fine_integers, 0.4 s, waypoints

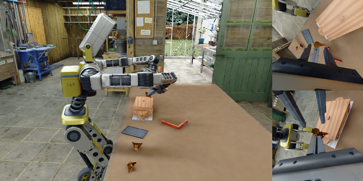R 445 -50 194, -49 56 -67, 87 26 -42, 3. L 447 1 230, -31 -39 -87, 87 24 -42, 42. Base. Camera 65 -1239 646, 22 92 -32, 97 -23 0
44516,-4999,19438,-15379,-17290,-1266,305,44701,100,22977,-17393,-24585,8061,4216,0,0,0

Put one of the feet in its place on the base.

44632,-4352,19560,-15467,-17072,-1294,7,44692,93,23002,-17388,-24592,8063,4216,-4,-7,-4
